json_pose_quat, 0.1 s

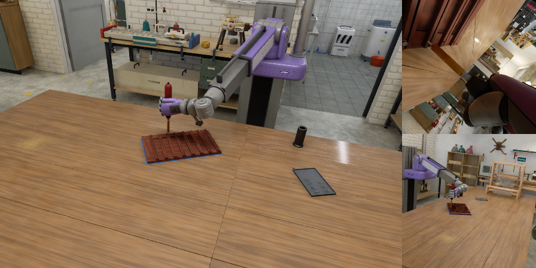R 591 -391 140, -77 -63 -9, 63 -75 -20, 0, tips 36 64 103, 19 31 74, 5 29 74, -8 26 68, -20 28 66. Base. Camera 1623 38 663, -83 -20 -52, -27 96 5
{"arm": {"position": [0.591, -0.391, 0.140], "rotation": [0.162, 0.667, 0.313, -0.657], "gripper": 0.000, "thumb": [0.036, 0.064, 0.103], "index": [0.019, 0.031, 0.074], "middle": [0.005, 0.029, 0.074], "ring": [-0.008, 0.026, 0.068], "little": [-0.020, 0.028, 0.066]}, "base": [0.000, 0.000, 0.000]}

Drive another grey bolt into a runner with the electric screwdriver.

{"arm": {"rotation": [0.162, 0.669, 0.314, -0.654], "thumb": [0.033, 0.066, 0.101], "index": [0.020, 0.030, 0.071], "ring": [-0.009, 0.025, 0.067], "little": [-0.018, 0.029, 0.052]}}
